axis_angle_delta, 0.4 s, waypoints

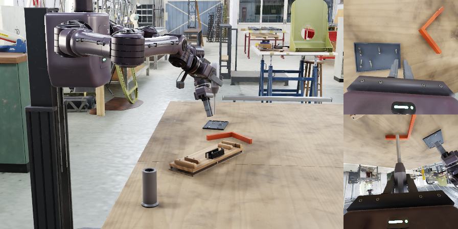R 561 26 1009, 64 55 -54, -65 76 -1, 29. L 532 273 828, 27 -28 -92, -28 -94 20, 13. Base. Camera 560 -1653 1265, -10 97 -22, 99 10 0

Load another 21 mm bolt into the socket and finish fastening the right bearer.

right position: 0.0 0.0 0.1; rotation: 0.99 -0.17 -0.02 0.1; gripper: 0.0
left position: 0.6 7.3 -1.8; rotation: 0.57 0.70 0.44 23.0
base: 0.0 0.0 0.0
